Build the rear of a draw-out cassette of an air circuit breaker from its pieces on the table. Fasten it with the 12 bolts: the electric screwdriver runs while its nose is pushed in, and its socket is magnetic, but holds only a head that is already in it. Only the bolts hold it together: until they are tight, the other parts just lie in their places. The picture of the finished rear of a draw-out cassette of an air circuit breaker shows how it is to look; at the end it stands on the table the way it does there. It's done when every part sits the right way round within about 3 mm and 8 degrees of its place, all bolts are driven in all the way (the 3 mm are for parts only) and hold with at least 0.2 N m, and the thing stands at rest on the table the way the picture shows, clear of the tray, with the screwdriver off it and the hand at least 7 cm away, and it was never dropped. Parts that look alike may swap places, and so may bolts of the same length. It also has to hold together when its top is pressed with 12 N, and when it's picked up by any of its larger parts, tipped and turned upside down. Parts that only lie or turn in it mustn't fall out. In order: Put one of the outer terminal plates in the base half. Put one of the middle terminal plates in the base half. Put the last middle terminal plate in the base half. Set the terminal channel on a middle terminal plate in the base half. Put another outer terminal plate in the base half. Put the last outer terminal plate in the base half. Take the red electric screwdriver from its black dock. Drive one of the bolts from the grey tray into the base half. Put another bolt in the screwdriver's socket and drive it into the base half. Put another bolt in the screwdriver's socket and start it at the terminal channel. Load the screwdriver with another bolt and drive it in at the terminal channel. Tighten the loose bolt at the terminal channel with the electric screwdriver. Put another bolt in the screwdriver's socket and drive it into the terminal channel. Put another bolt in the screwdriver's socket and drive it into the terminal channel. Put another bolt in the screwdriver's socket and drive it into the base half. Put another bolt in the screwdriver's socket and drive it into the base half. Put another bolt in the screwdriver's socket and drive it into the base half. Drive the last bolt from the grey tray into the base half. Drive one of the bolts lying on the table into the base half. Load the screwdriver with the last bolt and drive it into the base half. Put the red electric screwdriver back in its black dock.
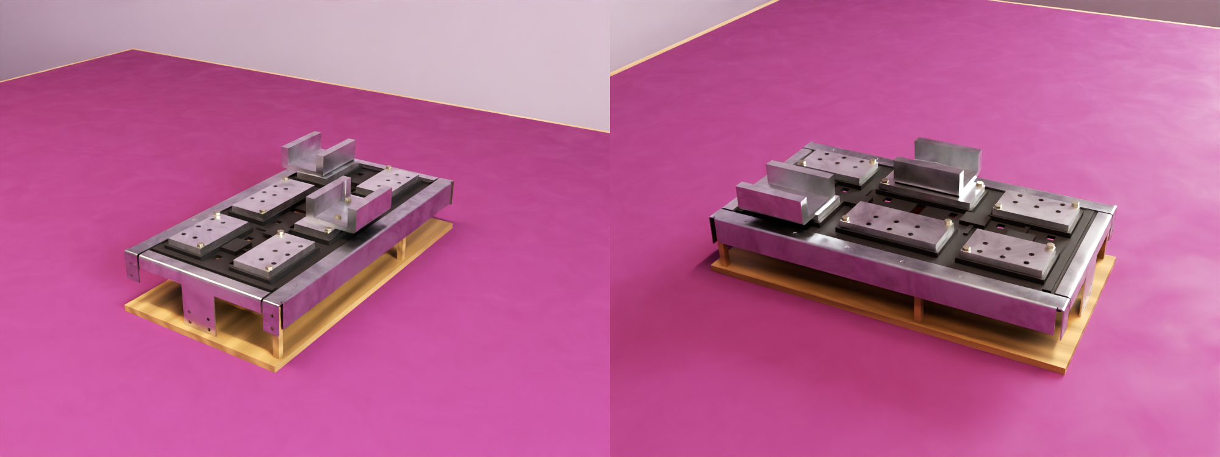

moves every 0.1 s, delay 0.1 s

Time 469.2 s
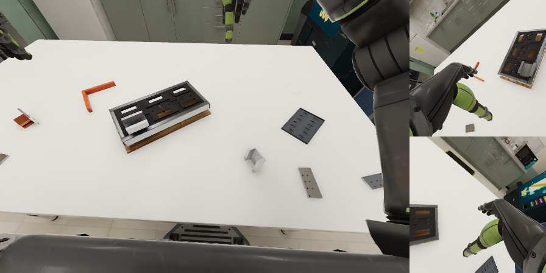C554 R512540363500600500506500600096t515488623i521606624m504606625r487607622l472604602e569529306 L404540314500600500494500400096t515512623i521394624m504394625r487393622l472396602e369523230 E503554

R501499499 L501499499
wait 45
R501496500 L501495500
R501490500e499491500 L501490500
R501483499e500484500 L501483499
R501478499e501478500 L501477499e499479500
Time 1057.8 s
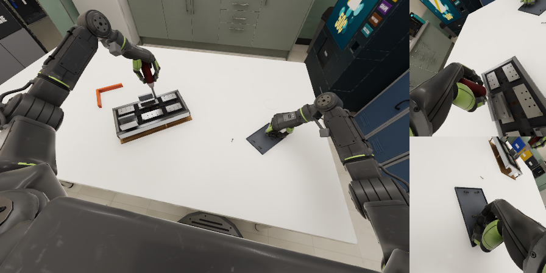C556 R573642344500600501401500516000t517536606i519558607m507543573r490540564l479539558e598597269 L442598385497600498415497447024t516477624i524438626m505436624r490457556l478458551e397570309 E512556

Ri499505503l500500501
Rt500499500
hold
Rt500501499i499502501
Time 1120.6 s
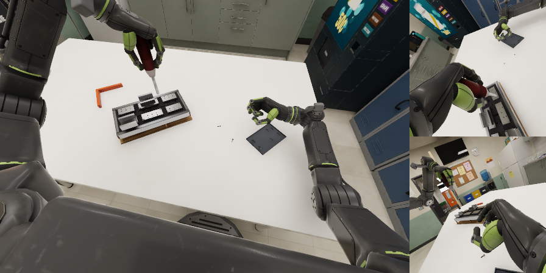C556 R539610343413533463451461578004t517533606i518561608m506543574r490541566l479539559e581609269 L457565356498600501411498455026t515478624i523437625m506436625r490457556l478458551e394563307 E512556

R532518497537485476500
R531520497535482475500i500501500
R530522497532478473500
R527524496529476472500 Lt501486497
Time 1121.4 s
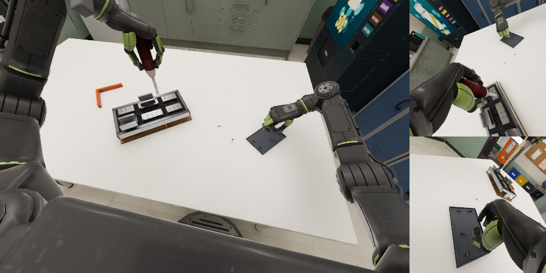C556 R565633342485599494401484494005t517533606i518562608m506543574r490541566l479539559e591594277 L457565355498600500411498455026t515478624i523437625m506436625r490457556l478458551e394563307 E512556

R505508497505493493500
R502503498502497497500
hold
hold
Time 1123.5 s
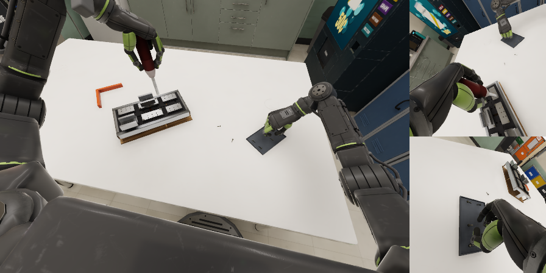C556 R567637341496600500401496485006t517532606i518562608m506543574r490541566l479539559e593594276 L457565355498600500411498454026t515478624i523437625m506436625r490457556l478458551e393564307 E512556

R500509493500502501500
R500508494500502500500
R500506496
R500505497
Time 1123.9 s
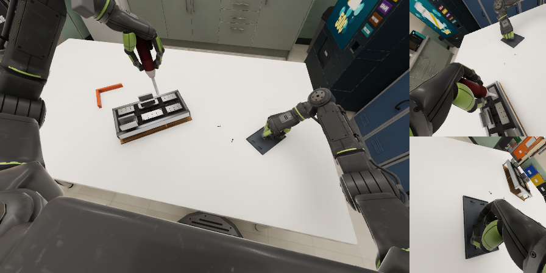C556 R567641340496600500401496487006t517532606i518562608m506543574r490541566l479539559e594596273 L457565355498600500411498454026t515478624i523437625m506436625r490457556l478458551e393564307 E512556

R500503498
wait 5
Rt500501500i500499499
R501500499t500503499i500496499m500500499r500500499l500500499
R501501499t501506498i501494498m501500497r500500497l500500497
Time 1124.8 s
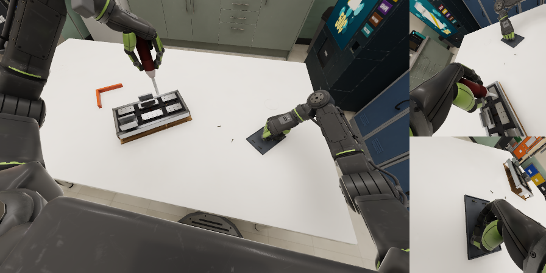C556 R567642339496600500401496487006t517532606i518562608m506543574r490541566l479539559e594597273 L457565355498600500411498454026t515478624i523437625m506436625r490457556l478458551e393564307 E512556

R500501499t501506498i501495498l501500497
Rt500503499m500500497r500500497
R500500499t500503499i500497499m500500497r500500497l501501498
R500501499m500500497l500500498
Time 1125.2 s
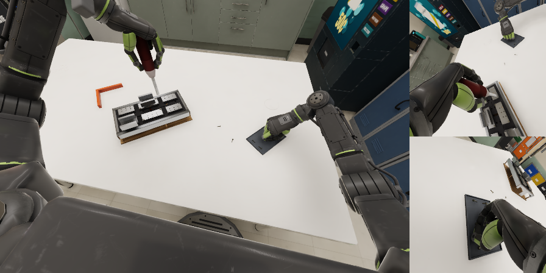C556 R567643339496600500401496487000t518538604i519556605m506543570r490541562l479540556e594597273 L457565355498600500411498454026t515478624i523437625m506436625r490457556l478458551e393564307 E512556

Rt500501500i500499500m500500497r500500497l500500498
R501502499t499496503i499504503m500500497r500500497l500500498
Rm500501500r500501500l500501500 Lt502486497
Rm500500503r500500503l500500502
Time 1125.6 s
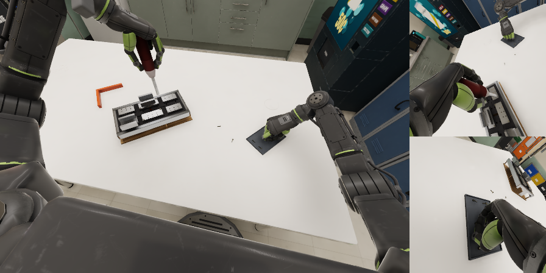C556 R567643339495600500401495487000t518539604i519555605m506543566r490541559l479540553e594597273 L457565355498600500411498454026t515478624i523437625m506436625r490457556l478458551e393564307 E512556

R501502499t500497502m500500504r500500504l500499504
Rt500499501i500500501m500500504
R500501499t500502500i500498500m500500501r499500500l500500501
Rt501504499i501496499m500500497r500500497l501501498 Lt501486497
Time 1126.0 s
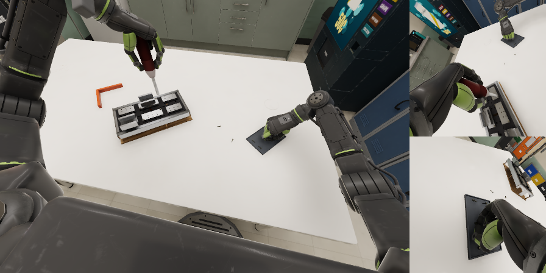C556 R567643340495600500401495487000t518538604i519556606m507544571r490541563l479539557e594597273 L457566356498600500411498454026t515478624i523437625m506436625r490457556l478458551e394564307 E512556

Rm500500497 L501497499
Ri500497499m500500497l501501498
R501501498t500503499m500500497r500501497l500500498
Rm500500497l500500498
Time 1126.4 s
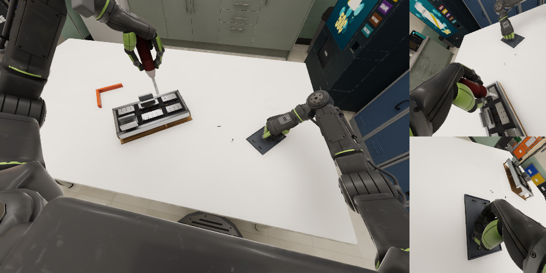C556 R567643339496600500401496487000t518540604i519554605m507544567r491541560l479540555e594597273 L457565356498600500411498454026t515478624i523437625m506436625r490457556l478458551e394564307 E512556

Rm500500497l500500498
Rm500501498r499501498l500501498
Rm500501498
Ri500497499
Rr500501499l500501499e491508501
